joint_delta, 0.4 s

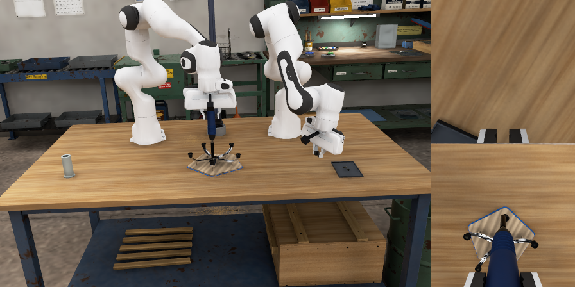R joints 13 11 23 116 -5 54 40, 532 -18 1022, 0 0 -100, 0 -100 0, 31. L joints 46 27 -50 137 54 39 -109, 527 413 842, 0 -18 -98, -86 -50 10, 11. Camera 2078 5 1493, -93 -1 -36, 1 100 -4

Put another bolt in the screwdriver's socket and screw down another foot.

R500500500499501502500469 L434518524504467443264500
